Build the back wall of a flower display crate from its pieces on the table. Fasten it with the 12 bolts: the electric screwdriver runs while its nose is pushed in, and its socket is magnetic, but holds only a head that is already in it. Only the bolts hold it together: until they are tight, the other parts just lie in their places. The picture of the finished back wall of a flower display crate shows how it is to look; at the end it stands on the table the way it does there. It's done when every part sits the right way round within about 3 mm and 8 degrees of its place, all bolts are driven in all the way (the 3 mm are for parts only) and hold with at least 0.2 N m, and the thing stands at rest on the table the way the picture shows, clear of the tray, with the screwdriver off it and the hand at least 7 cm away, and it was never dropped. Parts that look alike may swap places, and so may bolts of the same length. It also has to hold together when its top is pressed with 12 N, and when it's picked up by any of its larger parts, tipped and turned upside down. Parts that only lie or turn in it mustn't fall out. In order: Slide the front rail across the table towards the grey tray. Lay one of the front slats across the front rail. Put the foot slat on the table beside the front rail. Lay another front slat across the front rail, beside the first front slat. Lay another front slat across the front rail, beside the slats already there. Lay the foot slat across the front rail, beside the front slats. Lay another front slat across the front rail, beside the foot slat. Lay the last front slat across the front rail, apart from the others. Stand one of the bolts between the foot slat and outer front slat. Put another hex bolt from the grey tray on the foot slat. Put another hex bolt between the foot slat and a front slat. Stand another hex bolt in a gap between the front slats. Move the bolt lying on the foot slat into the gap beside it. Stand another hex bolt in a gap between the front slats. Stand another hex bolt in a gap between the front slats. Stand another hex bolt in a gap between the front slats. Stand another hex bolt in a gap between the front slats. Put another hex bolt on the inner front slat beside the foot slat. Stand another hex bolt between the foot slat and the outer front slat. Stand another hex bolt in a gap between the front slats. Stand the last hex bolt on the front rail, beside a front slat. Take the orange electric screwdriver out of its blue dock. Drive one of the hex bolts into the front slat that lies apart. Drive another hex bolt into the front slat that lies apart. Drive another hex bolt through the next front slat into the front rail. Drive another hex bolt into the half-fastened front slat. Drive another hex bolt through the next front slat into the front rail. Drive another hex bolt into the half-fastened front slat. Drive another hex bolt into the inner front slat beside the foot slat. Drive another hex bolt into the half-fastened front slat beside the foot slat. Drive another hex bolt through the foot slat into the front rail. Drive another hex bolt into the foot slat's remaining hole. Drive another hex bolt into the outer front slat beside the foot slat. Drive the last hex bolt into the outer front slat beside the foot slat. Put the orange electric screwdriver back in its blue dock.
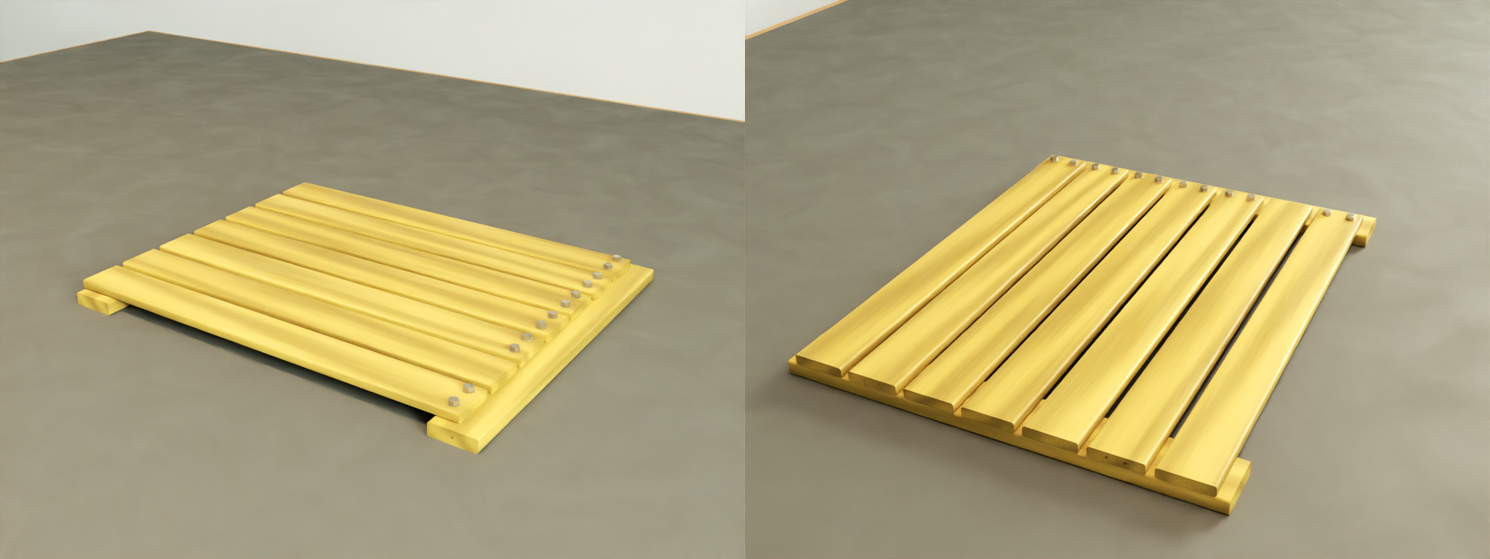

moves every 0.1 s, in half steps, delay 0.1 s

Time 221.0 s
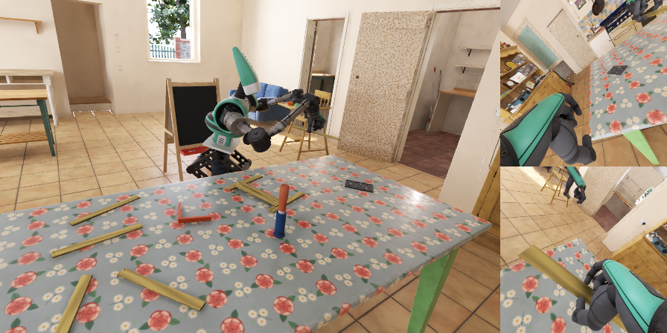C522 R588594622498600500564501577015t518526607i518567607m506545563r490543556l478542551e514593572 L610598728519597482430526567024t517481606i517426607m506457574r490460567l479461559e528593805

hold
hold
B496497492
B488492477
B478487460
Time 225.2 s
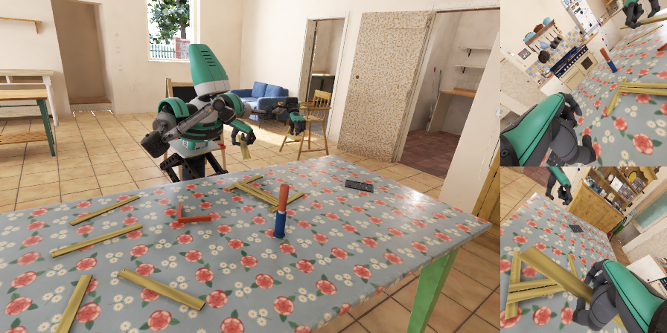C522 R496594547505600502599495512015t517526607i518567607m506545563r490543556l478542551e401595538 L564598615506597475479526594024t517481606i517426607m506457574r490460567l479461559e538593724

R564496562503536483500
R562498563503536483500
R562500563501536485500
R557500558501532487500
R547500549501526487500
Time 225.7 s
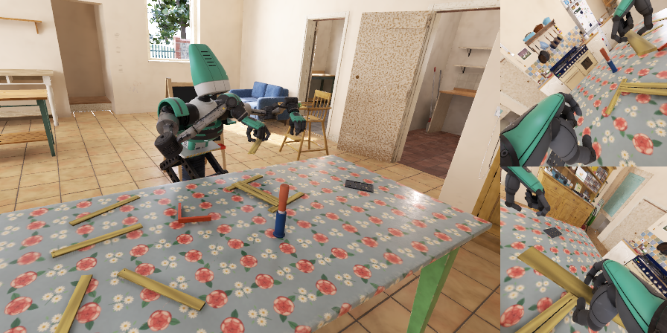C522 R515594565519598499595481476015t517526607i518567607m506545563r490543556l478542551e414596540 L564598615506597475479526594024t517481606i517426607m506457574r490460567l479461559e538593724

R532500534500520492500
R519500521501512496500
R508498511500506498500
R503500504
hold
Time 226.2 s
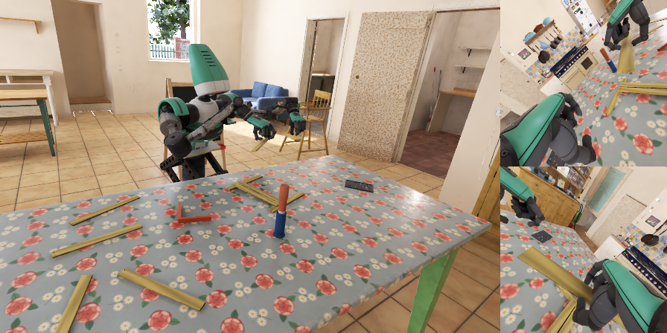C522 R522594571524597497590476463015t517526607i518567607m506545563r490543556l478542551e424596543 L564598615506597475479526594024t517481606i517426607m506457574r490460567l479461559e538593724

hold
hold
hold
hold
hold
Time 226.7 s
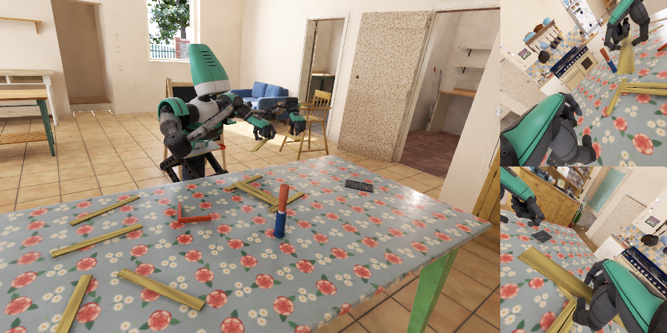C522 R522594571524597497590476464015t517526607i518567607m506545563r490543556l478542551e424596543 L564598615506597475479526594024t517481606i517426607m506457574r490460567l479461559e538593724

hold
hold
hold
hold
hold
hold
hold
hold
hold
hold
hold
hold
hold
Ri501494498
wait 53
R498502498500498500500
R493510495500494500500
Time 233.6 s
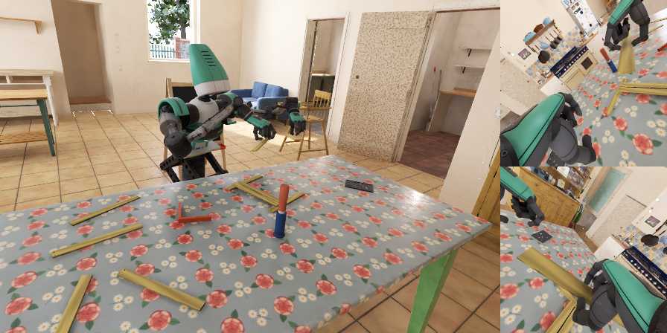C522 R522594571524597497590476464015t517526607i518567608m506545563r490543556l478542551e424596543 L564598615506597475479526594024t517481606i517426607m506457574r490460567l479461559e538593724

R483520489498486502500e467508491
R476530483499480504500
R470540474499472504500
R467550468497466507500
R464554465497464507500
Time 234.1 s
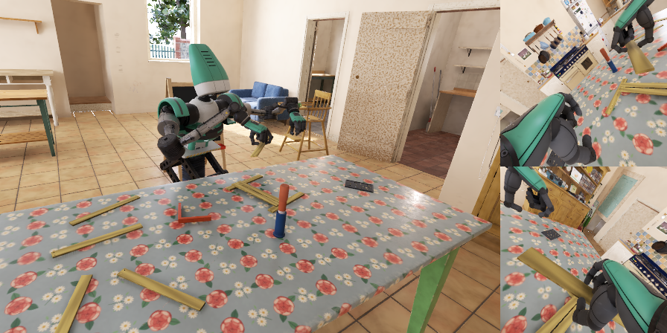C522 R517601567522598499595478478015t517526607i518567608m506545563r490543556l478542551e415599541 L564598615506597475479526594024t517481606i517426607m506457574r490460567l479461559e538593724

R462556465497464507500
R462556463497464507500
R462554463497464507500
R462554463497464507500
R462554463497462507500
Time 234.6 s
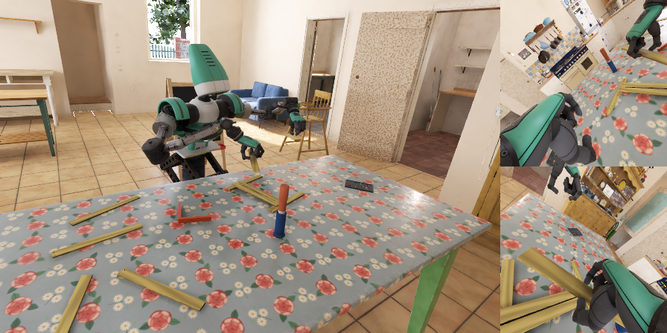C522 R507616558516599503598484511015t517526607i518567608m506545563r490543556l478542551e399604540 L564598615506597475479526594024t517481606i517426607m506457574r490460567l479461559e538593724

R462556465495462507500
R462558467495464507500
R462558467497464507500
R460556465497462507500
R460554464495462507500
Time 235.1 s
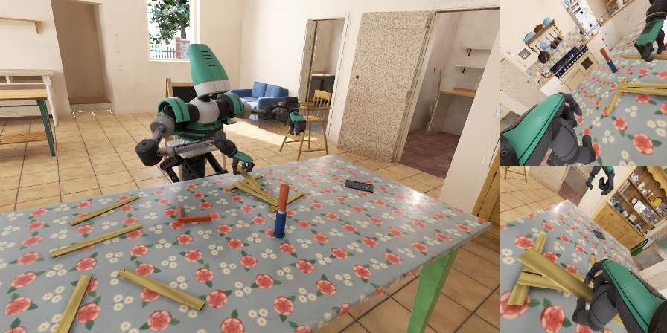C522 R497631549509600504589490544015t517526607i518567608m506545563r490543556l478542551e392606542 L564598615506597475479526594024t517481606i517426607m506457574r490460567l479461559e538593724

R462556463495464507500
R466558466497468507500e504504501
R470560474497472507500
R479558480497478505500
R487558488498486502500
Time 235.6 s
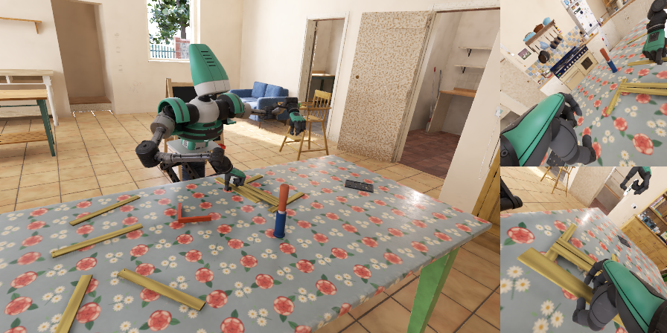C522 R487647540502600503572496570015t517526607i518567608m506545563r490543556l478542551e392608543 L564598615506597475479526594024t517481606i517426607m506457574r490460567l479461559e538593724

R492552493498492502500
R497542496
R500530498
R500522500
R498512500
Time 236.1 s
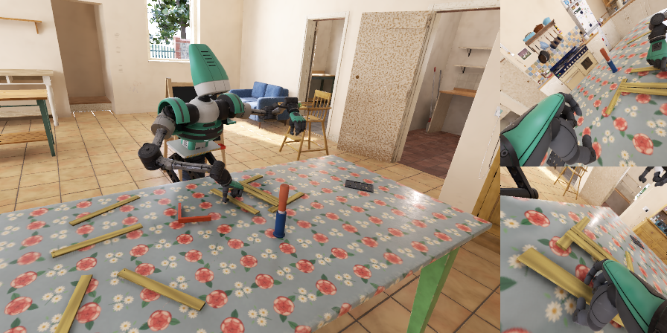C522 R485660538500600503566498575015t517526607i518567608m506545563r490543556l478542551e393612544 L564598615506597475479526594024t517481606i517426607m506457574r490460567l479461559e538593724

R498506500t500504498
Rt500502499i500497499
R500502500t500499500i500501500
hold
Rt500498500i500502500
Rt500497500i500502500
Rt499495501i499504500
Rt499493501i499507500m500499505r500498504l500500503
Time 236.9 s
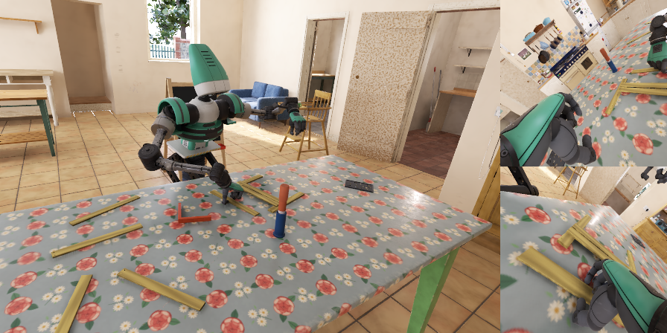C522 R485661538500600502566498575018t517524606i518569607m506545563r490543556l478542551e393613544 L564598615506597475479526594024t517481606i517426607m506457574r490460567l479461559e538593724

Rt499493501i499507500m500498507r500499503l500499503
Rt499494500i499503500m500498508r500498507l501498506
Rm500500506r500499504l500499503
Rt501497500i500499500m500501504r500500504l500500503
Ri500499500r500500502l500500502
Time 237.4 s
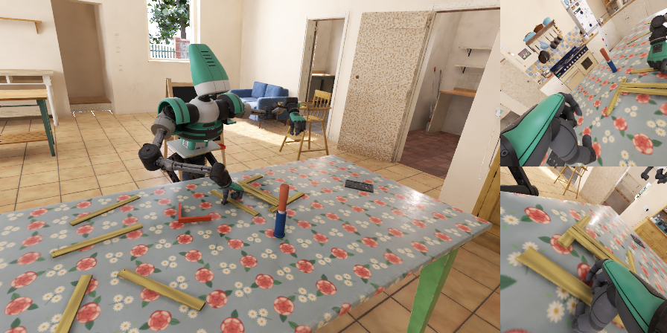C522 R485661538500600502566498575026t516518607i516576607m506543571r490541561l479540556e393613544 L564598615506597475479526594024t517481606i517426607m506457574r490460567l479461559e538593724

Rt502498500r500500502
Rt502499500m500500501
Rr500500502l500500501
Rr500499501
Rt501500499r500499501l500499501
R498502500
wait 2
Rt499501500i500499500
Rt499503500i500496499m500500498r500500498l501501499
Rt499505499i501494498m500500497r500500497l501501497
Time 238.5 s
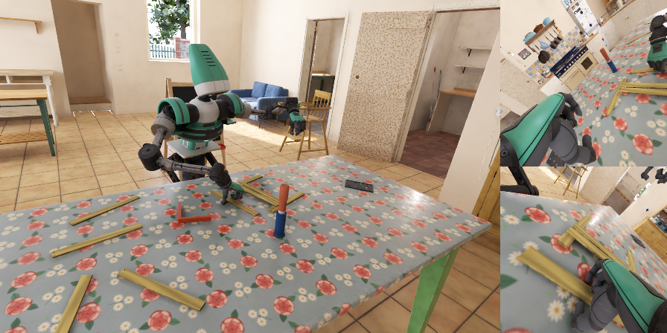C522 R485661538500600502566498575026t517518606i516574607m506544574r490540566l478539559e393613544 L564598615506597475479526594024t517481606i517426607m506457574r490460567l479461559e538593724

Ri501496499m500500497
Rt501499501i500504501m500500502r500500502l500500501
Rt501496501r500500502
Ri499504501r500500502
Rt500496501r500500501
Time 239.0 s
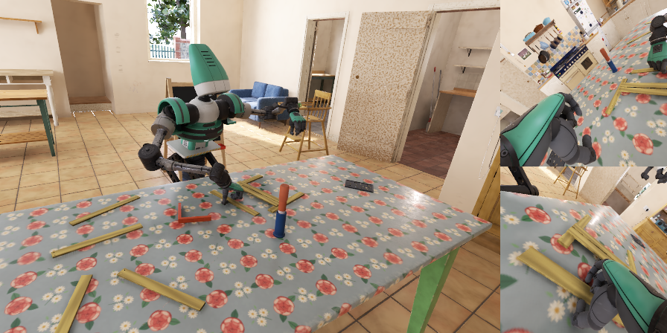C522 R485661538500600502566498575022t517521606i517573607m506544574r490540565l479540559e393613544 L564598615506597475479526594024t517481606i517426607m506457574r490460567l479461559e538593724

Rt500497501
hold
hold
hold
Rt500499500
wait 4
Rt500499500
hold
hold
hold
Rt500499500
hold
Rt501500500
hold
Rt502500500
hold
hold
Rt502499500
hold
hold
hold
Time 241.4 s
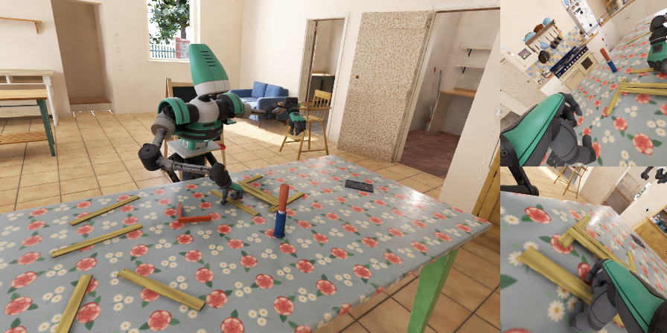C522 R485661538500600502566498575026t520518606i516574608m506544574r490540566l479540559e393613544 L564598615506597475479526594024t517481606i517426607m506457574r490460567l479461559e538593724

hold
hold
Ri500500501
Rt501500500
hold
Rt499501500
Rt497501500
Rt497500500
Rt497500500
hold
Ri500501500
hold
hold
Rt501500500
hold
hold
Rt501500501
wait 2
Rt500500501
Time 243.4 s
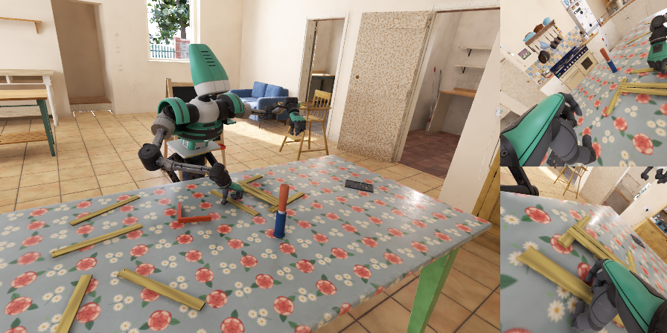C522 R485661538500600502566498575025t517519606i516575608m506544574r490540566l479540559e393613544 L564598615506597475479526594024t517481606i517426607m506457574r490460567l479461559e538593724

hold
hold
Rt500499500
hold
hold
Ri500499500
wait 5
R500498500
R500492500
R500482500t499500500
R500470500
R498458500500504498500i500501500
R497446496502510498500
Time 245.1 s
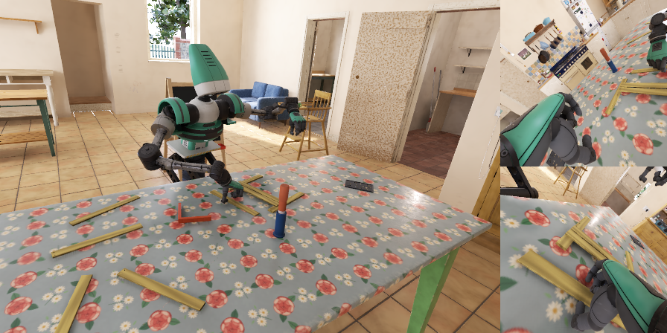C522 R485658538500600502566498575025t516519606i516574607m506544574r490540566l479540559e393612544 L564598615506597475479526594024t517481606i517426607m506457574r490460567l479461559e538593724

R496438493503516495500
R496434489503524493500e470474492
R496434491503530493500
R498432488503534493500
R497432486502536491500
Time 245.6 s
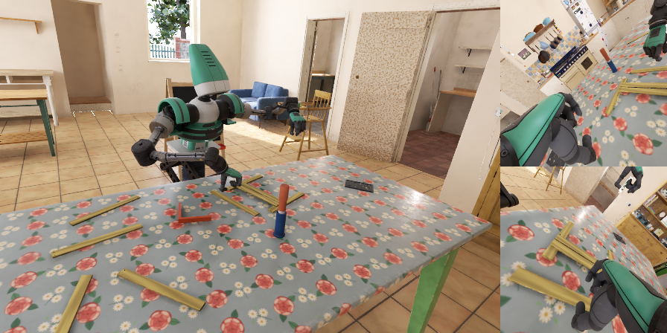C522 R484642536505600503578494562025t516519606i516575607m506544574r490540566l479540559e386606542 L564598615506597475479526594024t517481606i517426607m506457574r490460567l479461559e538593724

R495432485504536491500
R495430487504536491500
R495430487504536489500
R495432487502536489500
R495432487502536491500
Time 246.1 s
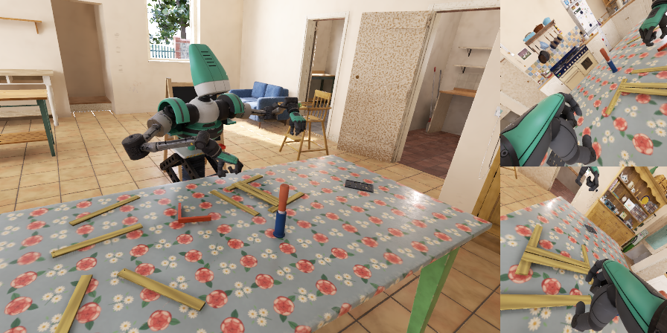C522 R483623532514599503594485532025t516519606i516575607m506544574r490540566l479540559e377599542 L564598615506597475479526594024t517481606i517426607m506457574r490460567l479461559e538593724

R495430487504536491500
R495432485504536491500e478468503
R495436485502534491500
R495444487503528493500
R498458490501520496500
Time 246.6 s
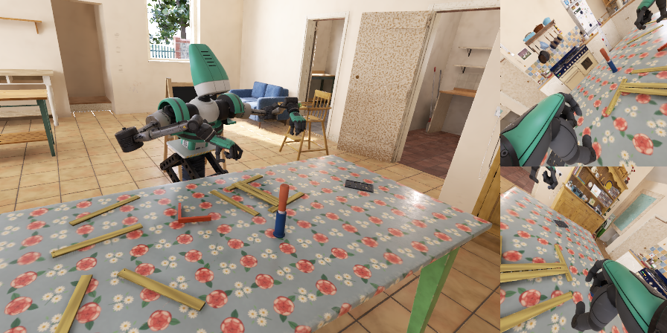C522 R482605528523597499597477499025t516519606i516575607m506544574r490540566l479540559e371592543 L564598615506597475479526594024t517481606i517426607m506457574r490460567l479461559e538593724

R499472494501514496500
R500486498502508498500
R498494498500504500500
hold
hold
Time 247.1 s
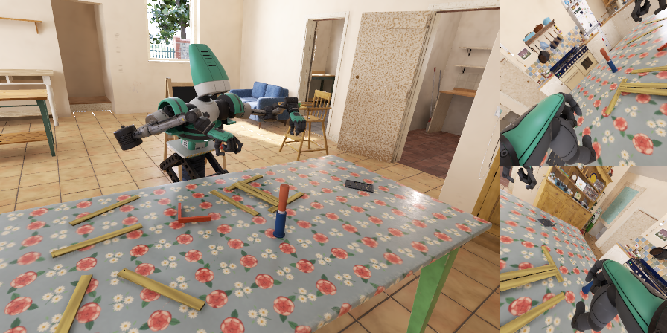C522 R482598526525597498596475487025t516519606i516575607m506544574r490540566l479540559e370590543 L564598615506597475479526594024t517481606i517426607m506457574r490460567l479461559e538593724

hold
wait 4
B499496495
B498490484
B496482472
B493475461
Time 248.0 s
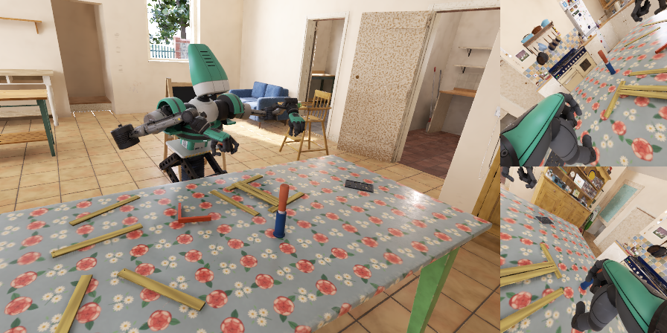C522 R476598523525597496596475484025t516519606i516575607m506544574r490540566l479540559e366590543 L560599609505597474482526595024t517481606i517426607m506457574r490460567l479461559e537593720

B491468450
B489463441
B487458434
B486454428
B486451423
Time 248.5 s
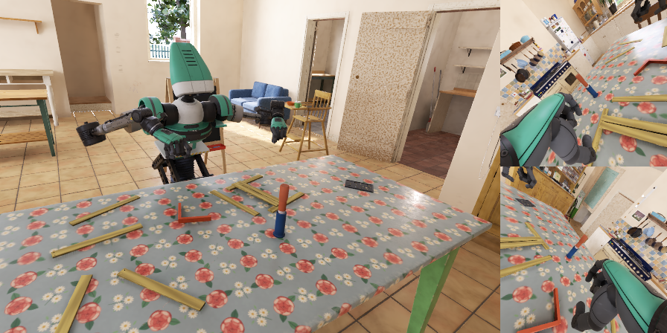C522 R427599505523597491590475465025t516519606i516575607m506544574r490540566l479540559e328590547 L528599572499597474502526597024t517481606i517426607m506457574r490460567l479461559e530593688

B485450421
B485451422
B485452424
B486455428
B488459434
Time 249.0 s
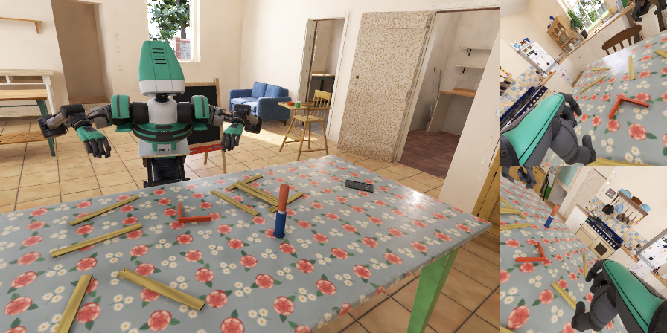C522 R357599498520597485576475440025t516519606i516575607m506544574r490540566l479540559e274590567 L472598533492597476529526592024t517481606i517426607m506457574r490460567l479461559e508593644

B490464442
B491469452
B493476463
B496483474
R506498501 B498491487
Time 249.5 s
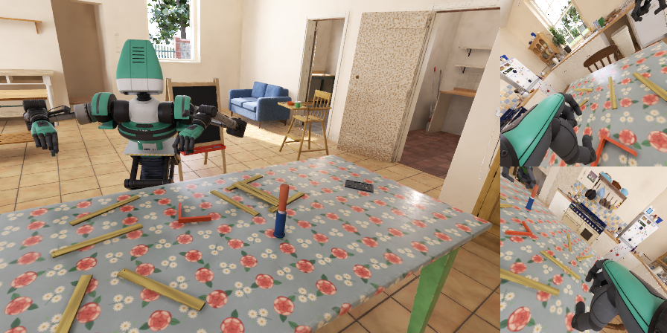C522 R313599504518597482564474428025t516519606i516575607m506544574r490540566l479540559e241590589 L432598518488597477546526585024t517481606i517426607m506457574r490460567l479461559e486593618

hold
hold
hold
hold
hold
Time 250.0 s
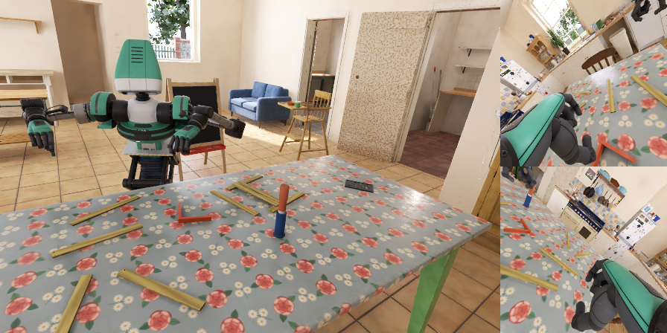C522 R310598505517597481563475427025t516519606i516575607m506544574r490540566l479540559e238590592 L430598517487597477547526584024t517481606i517426607m506457574r490460567l479461559e483593616

hold
hold
hold
hold
hold
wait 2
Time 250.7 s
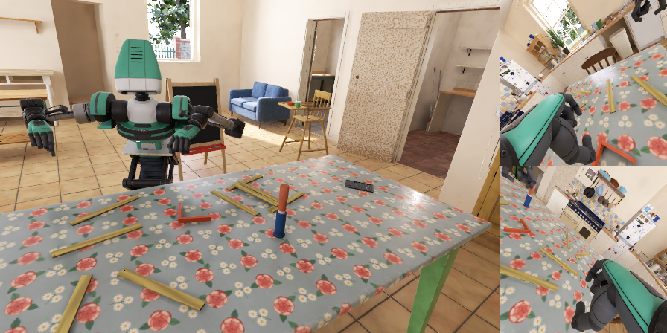C522 R310599505517597481563475427025t516519606i516575607m506544574r490540566l479540559e238590592 L430598517488597477547526585024t517481606i517426607m506457574r490460567l479461559e483593616

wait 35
L496498499502498502500
L491496496505498503500
L482494494510496508500
L475490489517492511500
L466490485521490514500
L457490482524488517500
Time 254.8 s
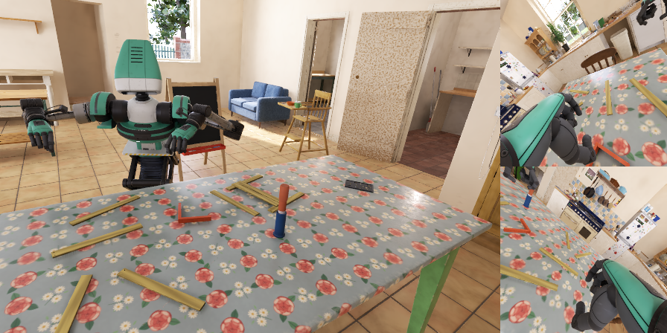C522 R310599505517597481563475427025t516519606i516575607m506544574r490540566l479540559e238590592 L426597516483597484542522588024t517481606i517426607m506457574r490460567l479461559e481594610

L452494484528486517500
L448500484530484514500
L443510483530484514500
L440518486529484512500
L436524489530484508500
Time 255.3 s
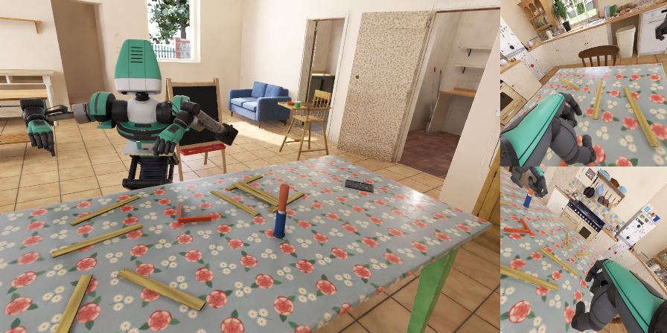C522 R310599505517597481563475427025t516519606i516575607m506544574r490540566l479540559e238590592 L413597512469595506528503596024t517481606i517426607m506457574r490460567l479461559e472596594

L433526492530482506500
L431528494529482504500
L434528496529480500500
L434530497528480496500
L433530500527478494500
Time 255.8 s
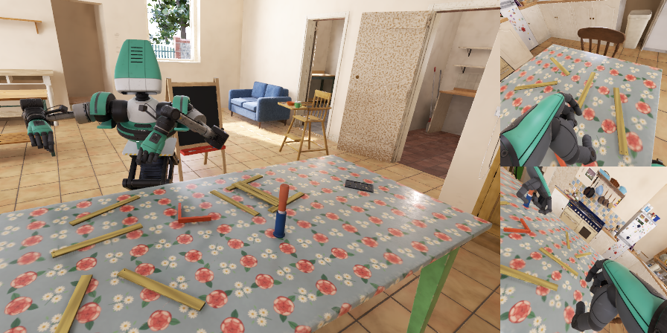C522 R310599505517597481563475427025t516519606i516575607m506544574r490540566l479540559e238590592 L395604510461588526512477596024t517481606i517426607m506457574r490460567l479461559e461597582

L433532500525478491500e453490463
L436534499522478487500
L439538501519476486500
L441540502515474485500
L447540503512474481500
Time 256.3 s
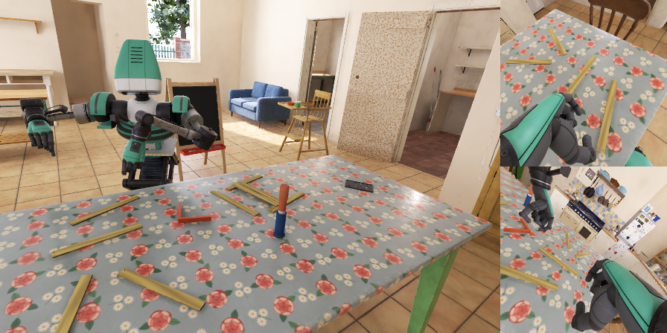C522 R310599505517597481563475427025t516519606i516575607m506544574r490540566l479540559e238590592 L377613511462584538489455589024t517481606i517426607m506457574r490460567l479461559e448595571

L451540502510474478500
L457540501505474476500
L463538500501474477500
L469536498497474476500
L474534495495474477500e456484487
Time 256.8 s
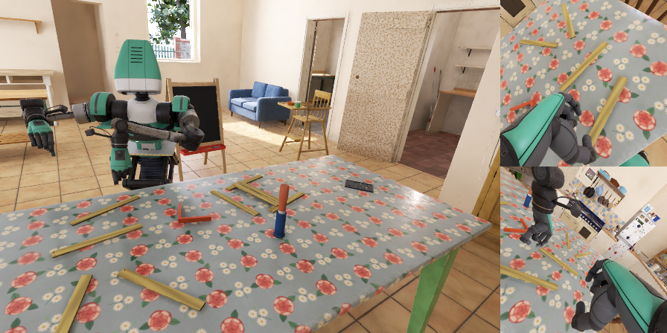C522 R310599505517597481563475427025t516519606i516575607m506544574r490540566l479540559e238590592 L365624511470588536460454579024t517481606i517426607m506457574r490460567l479461559e433594565

L478534492491474477500e461474488
L482532492487476476500e463472489
L486534491485476477500e463478491
L488534490483476479500
L491538488481478479500
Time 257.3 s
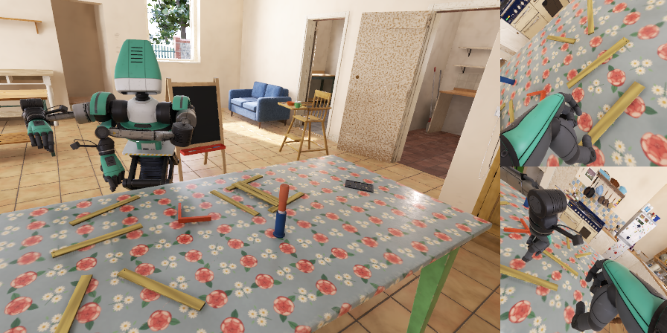C522 R310599505517597481563475427025t516519606i516575607m506544574r490540566l479540559e238590592 L360634508483596522434472569024t517481606i517426607m506457574r490460567l479461559e422589562

L493542487479478480500
L494538489480482484500
L494532491483486487500
L497524495488488490500
L498516498492492493500
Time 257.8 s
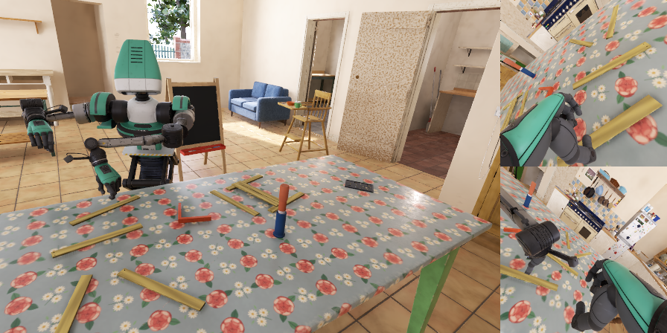C522 R310599505517597481563475427025t516519606i516575607m506544574r490540566l479540559e238590592 L359644504496600504419495558024t517481606i517426607m506457574r490460567l479461559e412592562

L498508500495496495500e490496500
hold
L500498500500500500500
hold
hold
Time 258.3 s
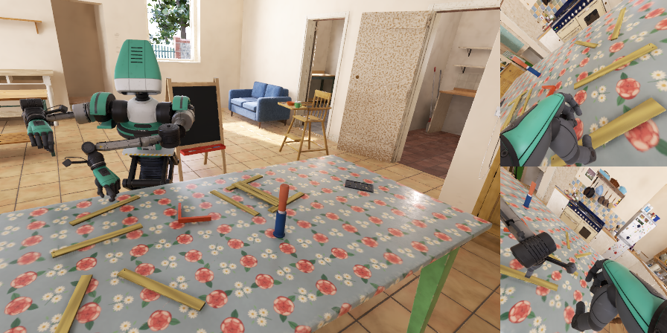C522 R310599505517597481563475427025t516519606i516575607m506544574r490540566l479540559e238590592 L358647503500600500417500555024t517481606i517426607m506457574r490460567l479461559e410592562

hold
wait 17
L500500500
L498508500
L494518501500502500500
L486532503
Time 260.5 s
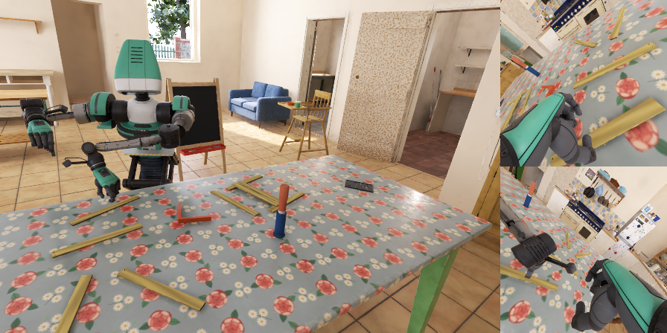C522 R310599505517597481563475427025t516519606i516575607m506544574r490540566l479540559e238590592 L358648503500600500417500555024t517481606i517426607m506457574r490460567l479461559e410592562

L482546504500504500500
L482548504
L486544501500502500500
L490534500500502500500
L496524499
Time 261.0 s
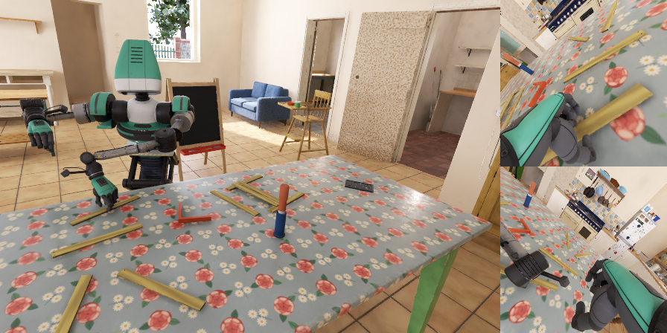C522 R310599505517597481563475427025t516519606i516575607m506544574r490540566l479540559e238590592 L354659504500600501418500558024t517481606i517426607m506457574r490460567l479461559e405597564

L500514500
L500508500
hold
hold
Lt500498500i500501501
L500506502t500496500i500504501
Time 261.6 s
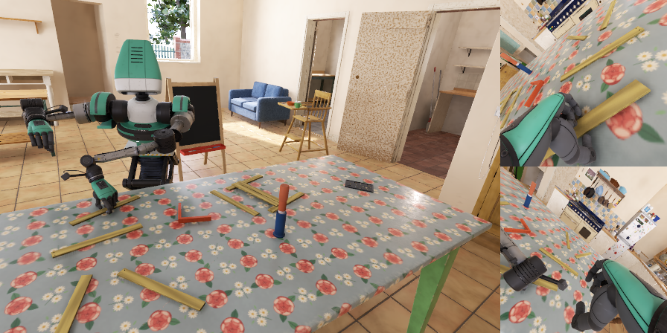C522 R310598505517597481563475427025t516519606i516575607m506544574r490540566l479540559e238590592 L354662504500600500418500558024t517481606i517426607m506457574r490460567l479461559e404599564

Lt500494500i500506501
Lt500495501i500502501
Lt500498500i500502500m500500499r500499499
Lt500496499i500504499m500500497r500500497l500500498
L500506500t501496499i501505499l501500497
Lt501495499i501505499m500500497r500500497
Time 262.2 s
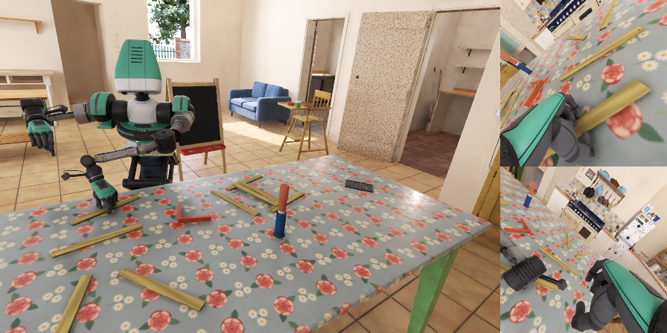C522 R310599505517597481563475427025t516519606i516575607m506544574r490540566l479540559e238590592 L354662504500600500418500558017t517475606i517431606m506457573r490460565l479461559e404599564

Lm500500497r500500497l501499497
Lt501495499i501505499m500500497r500500497
Lm500500497r500500497l500500498
Lt501495499m500500497r500500497l500500498
Lm500500497l500500498
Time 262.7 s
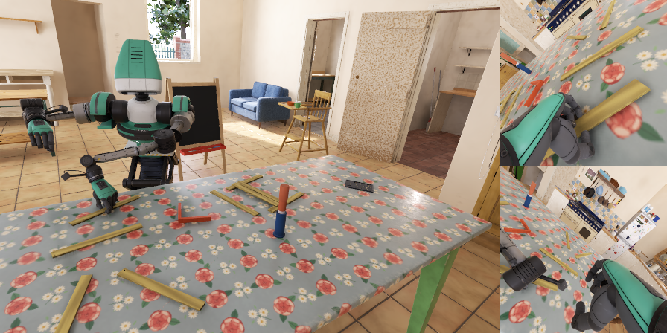C522 R310598505517597481563475427025t516519606i516575607m506544574r490540566l479540559e238590592 L353662504500600500418500558015t517474606i518432606m506457568r490460561l479460554e404599564

Li500506499m500500497r500499497l500499498
hold
Lm500499498l500499499
Lt501495499r499499499
Lm500499499l500499499
Lm500499499r499499499
L500502500r500498499
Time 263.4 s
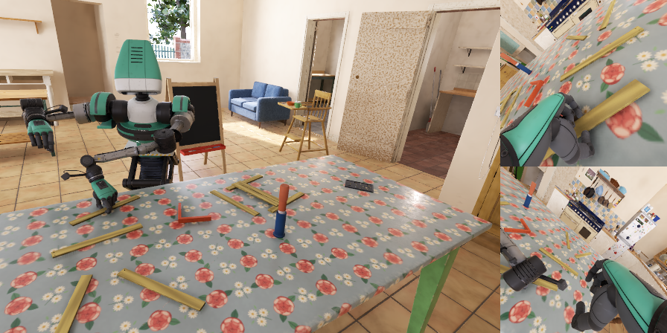C522 R310598505517597481563475427025t516519606i516575607m506544574r490540566l479540559e238590592 L353662504500600500419500558015t517474606i517432607m506456563r490459557l478458551e404599564

L500496500
L500486500
L500474502
L503460504500504500500i501505498e511476494
L507452503500508500500
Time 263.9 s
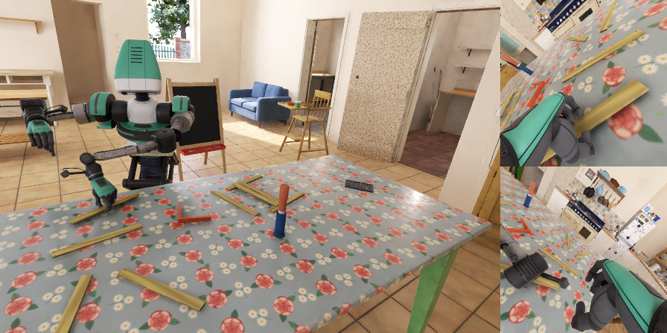C522 R310599505517597481563475427025t516519606i516575607m506544574r490540566l479540559e238590592 L353658504500600500419500558015t517474606i517433607m506455563r490457556l478458551e404598564

L515452505500514500500t500494498
L524454509502520500500
L535456509502526500500
L541458510500532500500
L545460511500536500500
